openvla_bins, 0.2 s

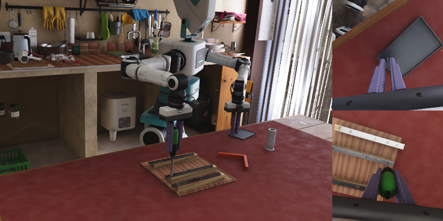R 29 143 1396, -6 96 28, -78 13 -62, 30. L 378 116 1986, -5 96 29, 98 -2 22, 12. Base. Camera 702, 5 -95 -29

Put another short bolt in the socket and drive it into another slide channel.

128 128 128 128 128 128 41 128 128 128 128 128 128 23 128 128 128
